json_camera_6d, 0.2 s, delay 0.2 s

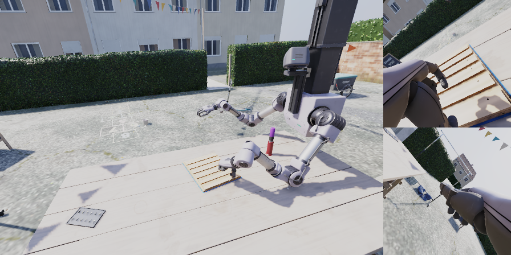R 97 -90 1585, -47 76 46, -85 -24 -47, 0, tips 64 95 79, 24 80 105, 5 84 111, -14 78 106, -33 68 91. L 206 262 1023, -3 84 54, 56 46 -69, 32, tips 16 -14 109, 24 -78 111, 5 -44 74, -11 -40 66, -27 -37 59. Base. Camera 734, -5 -91 -41
{"right": {"position": [0.097, -0.090, 1.585], "rotation": [0.244, 0.609, -0.755, -0.849, -0.242, -0.469], "gripper": 0.000, "thumb": [0.064, 0.095, 0.079], "index": [0.024, 0.080, 0.105], "middle": [0.005, 0.084, 0.111], "ring": [-0.014, 0.078, 0.106], "little": [-0.033, 0.068, 0.091]}, "left": {"position": [0.206, 0.262, 1.023], "rotation": [0.827, -0.286, 0.484, 0.561, 0.464, -0.686], "gripper": 0.032, "thumb": [0.016, -0.014, 0.109], "index": [0.024, -0.078, 0.111], "middle": [0.005, -0.044, 0.074], "ring": [-0.011, -0.040, 0.066], "little": [-0.027, -0.037, 0.059]}, "base": [0.000, 0.000, 0.000]}

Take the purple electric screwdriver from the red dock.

{"right": {"position": [0.102, -0.089, 1.576], "rotation": [0.276, 0.551, -0.787, -0.861, -0.221, -0.457], "gripper": 0.000, "thumb": [0.064, 0.095, 0.079], "index": [0.024, 0.080, 0.105], "middle": [0.005, 0.084, 0.111], "ring": [-0.014, 0.079, 0.106], "little": [-0.033, 0.068, 0.091]}, "left": {"position": [0.206, 0.262, 1.023], "rotation": [0.827, -0.285, 0.484, 0.561, 0.463, -0.686], "gripper": 0.033, "thumb": [0.016, -0.014, 0.109], "index": [0.023, -0.079, 0.111], "middle": [0.005, -0.044, 0.074], "ring": [-0.012, -0.040, 0.065], "little": [-0.027, -0.037, 0.059]}, "base": [0.000, 0.000, 0.000]}
